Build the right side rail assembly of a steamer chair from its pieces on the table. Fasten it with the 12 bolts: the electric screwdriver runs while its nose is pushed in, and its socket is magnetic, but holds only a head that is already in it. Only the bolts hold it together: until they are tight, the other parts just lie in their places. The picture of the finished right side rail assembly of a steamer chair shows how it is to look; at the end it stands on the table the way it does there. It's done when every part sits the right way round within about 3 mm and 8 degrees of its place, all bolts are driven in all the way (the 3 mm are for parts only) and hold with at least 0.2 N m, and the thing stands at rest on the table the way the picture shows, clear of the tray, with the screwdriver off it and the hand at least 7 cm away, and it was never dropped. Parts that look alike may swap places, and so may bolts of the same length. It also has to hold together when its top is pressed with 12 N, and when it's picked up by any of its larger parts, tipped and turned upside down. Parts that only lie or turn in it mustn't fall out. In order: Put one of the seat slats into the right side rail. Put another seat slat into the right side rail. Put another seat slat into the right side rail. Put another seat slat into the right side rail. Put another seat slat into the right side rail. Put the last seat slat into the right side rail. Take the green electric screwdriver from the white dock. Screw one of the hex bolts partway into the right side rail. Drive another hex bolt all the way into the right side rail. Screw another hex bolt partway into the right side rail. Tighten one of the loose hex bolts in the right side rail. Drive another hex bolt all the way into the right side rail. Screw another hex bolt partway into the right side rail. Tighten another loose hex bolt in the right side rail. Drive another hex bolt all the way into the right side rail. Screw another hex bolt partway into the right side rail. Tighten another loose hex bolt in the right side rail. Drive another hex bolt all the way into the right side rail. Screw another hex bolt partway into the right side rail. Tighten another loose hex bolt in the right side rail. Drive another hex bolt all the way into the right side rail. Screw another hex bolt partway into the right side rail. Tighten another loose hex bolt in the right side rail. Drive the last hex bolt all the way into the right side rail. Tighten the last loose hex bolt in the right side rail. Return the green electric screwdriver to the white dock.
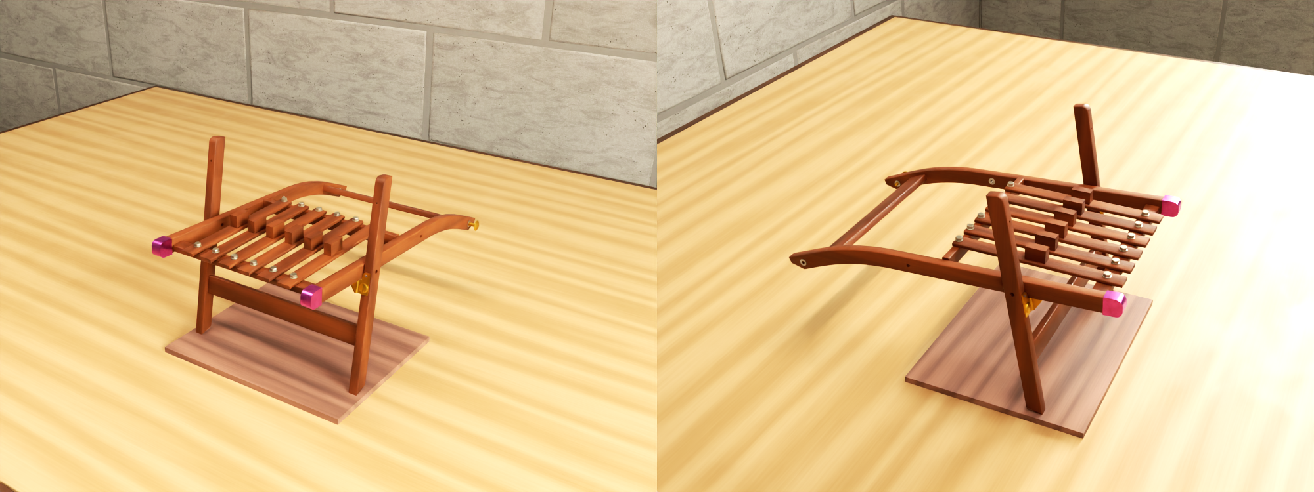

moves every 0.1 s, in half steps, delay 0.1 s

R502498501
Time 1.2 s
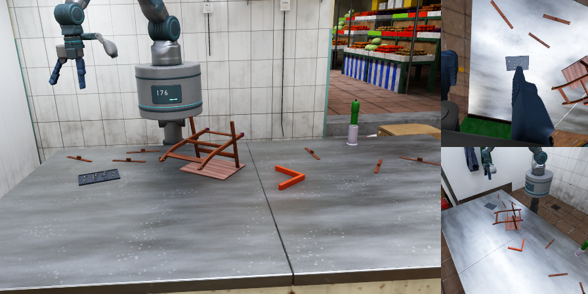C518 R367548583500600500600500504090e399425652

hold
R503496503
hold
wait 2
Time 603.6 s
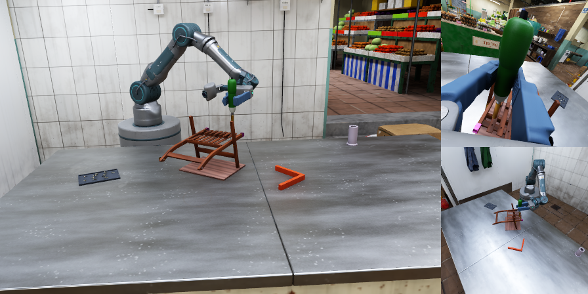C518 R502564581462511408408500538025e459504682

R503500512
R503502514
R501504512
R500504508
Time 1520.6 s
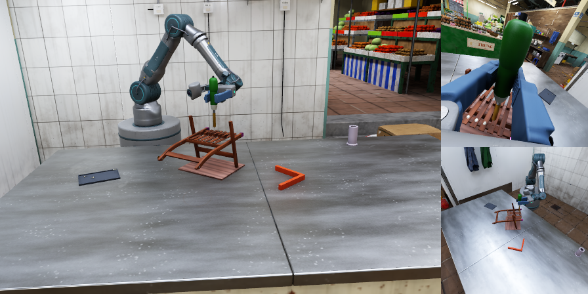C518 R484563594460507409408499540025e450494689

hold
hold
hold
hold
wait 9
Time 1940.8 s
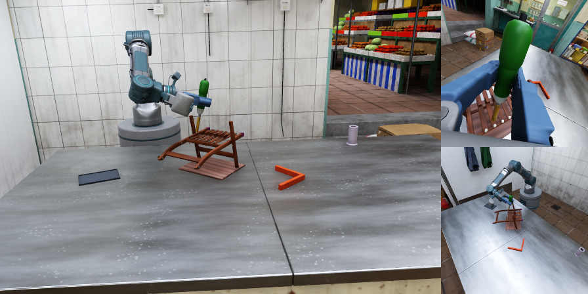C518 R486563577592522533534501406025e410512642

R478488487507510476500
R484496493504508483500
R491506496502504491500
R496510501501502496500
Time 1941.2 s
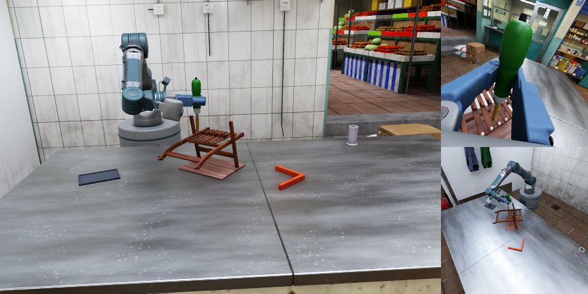C518 R482562574596507527527500404025e408513640

R499506502
hold
hold
hold
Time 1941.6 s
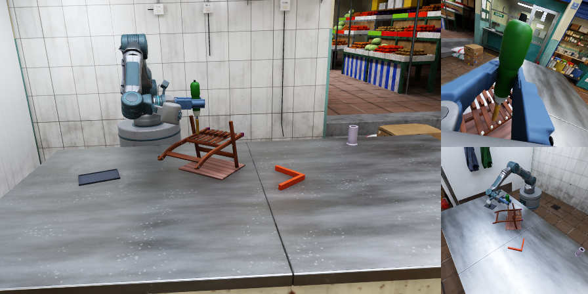C518 R482563574596506527527500404025e408514640

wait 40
R499498502
R494502501
R490508500
R489510498
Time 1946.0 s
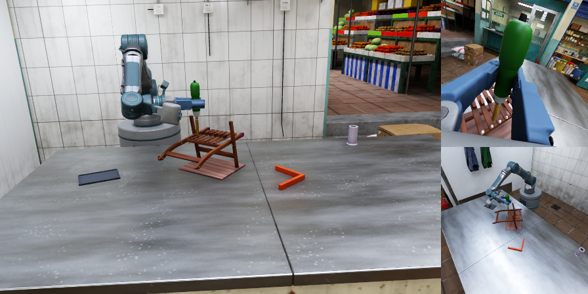C518 R482564574596506527527500404025e408514640

R492510500
R494506501
R494504501
hold
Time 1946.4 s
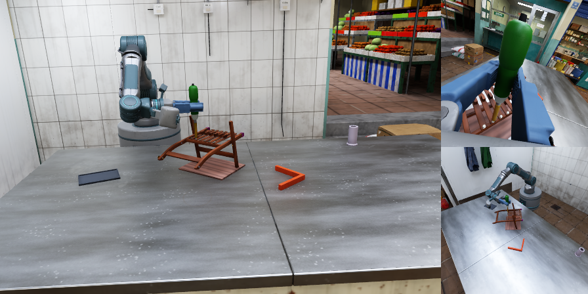C518 R480567573596506527527500404025e407516638

R499498502
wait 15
R499498502
R499500502
R499502502
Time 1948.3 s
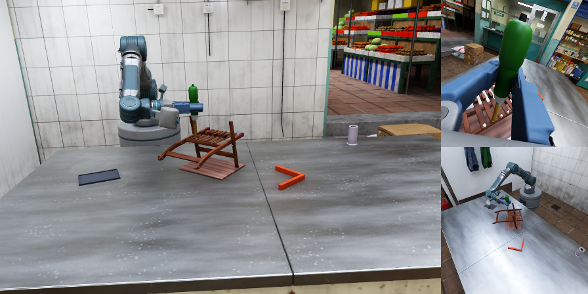C518 R480567573596506527527500404025e407516638

hold
R499500502
R499502502
hold
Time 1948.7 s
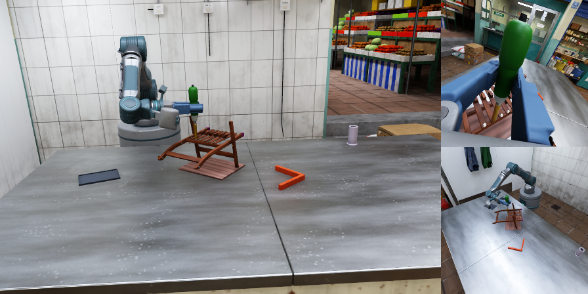C518 R480568573596506527527500404025e407516638

R499504502
R499504502
hold
R499504502
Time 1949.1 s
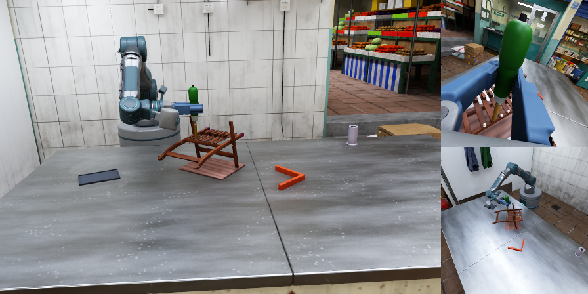C518 R480568573596506527527500404025e407516638

hold
hold
R500504502
hold
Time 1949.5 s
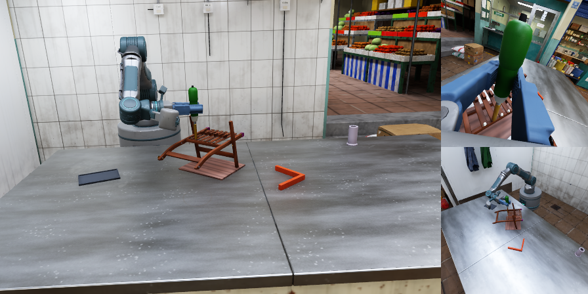C518 R480568573596506527527500404025e407517638

R499504502
R499504502
hold
hold
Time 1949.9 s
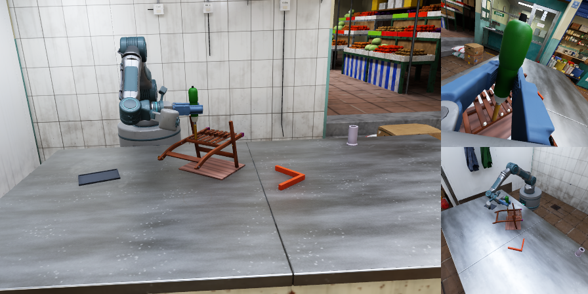C518 R480569573596506527527500404025e407517637

hold
R500504502
hold
hold
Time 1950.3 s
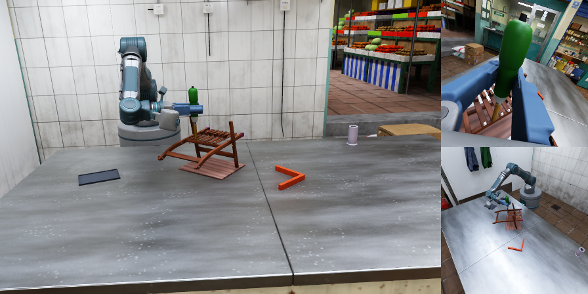C518 R480569573596506527527500404025e407517638

hold
hold
R499504502
hold
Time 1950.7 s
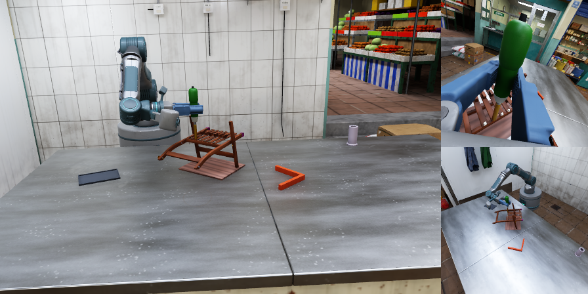C518 R480569573596506527527500404025e407517638

hold
hold
hold
hold
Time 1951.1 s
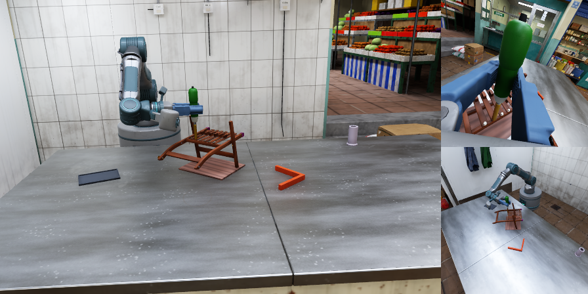C518 R480569573596506527527500404025e407517638

hold
R499506502
hold
hold
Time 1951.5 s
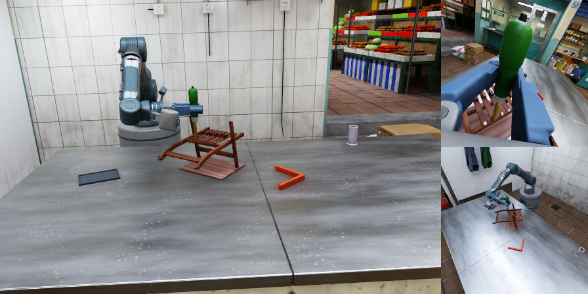C518 R480569573596506527527500404025e407517637

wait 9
R500502502
R500498502
R499494502
R499494504
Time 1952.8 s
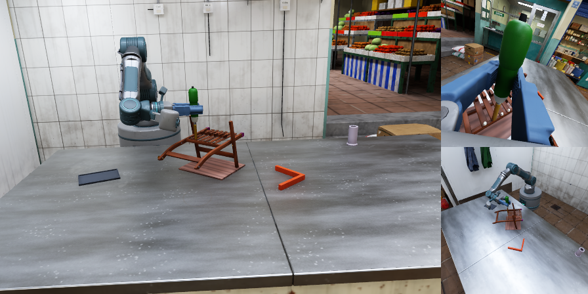C518 R480569573596506527527500404025e407517638

R505498505497500507500
R514502507495500515500
R523504509493500522500
R525506509492500527500
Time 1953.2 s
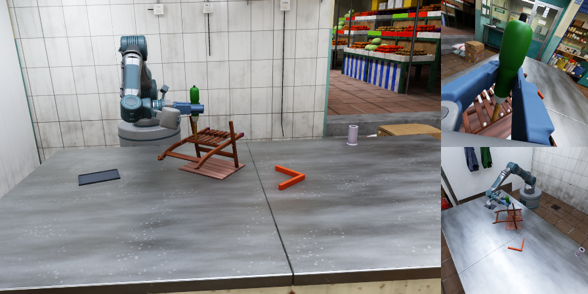C518 R482569574595513527527500404025e409514640

R527508510492500529500
R529510510492502529500
R529514512490500529500
R527514512490500529500
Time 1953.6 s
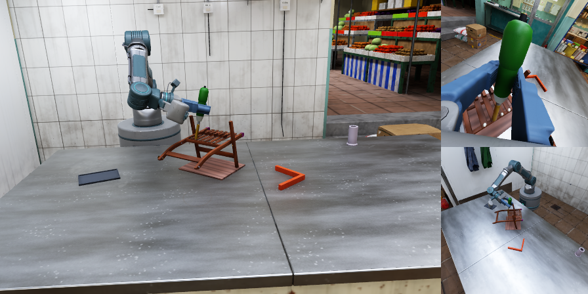C518 R488571575591534525527500404025e413509645

R525514511492500527500
R520512508492502520500
R512506506496500511500
R505500505499500504500
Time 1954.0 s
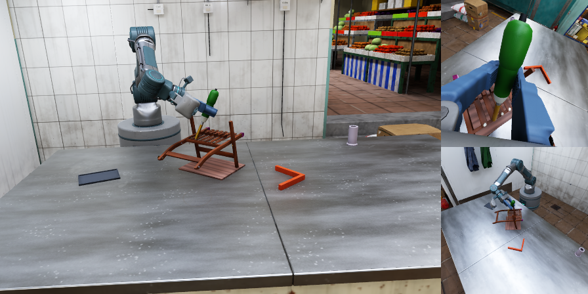C518 R493574577582552523527500404025e416506648

R503494503500500500500
R503490503
R503482503
R505478505
